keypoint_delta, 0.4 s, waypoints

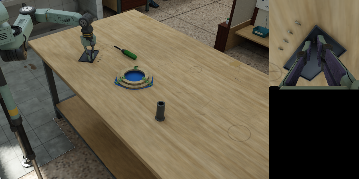R -284 904 1479, 0 100 0, -89 0 -46, 12. Base. Camera 927, 0 62 78, 100 0 0

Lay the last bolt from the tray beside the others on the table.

R500503500501499499501499499 B500500500
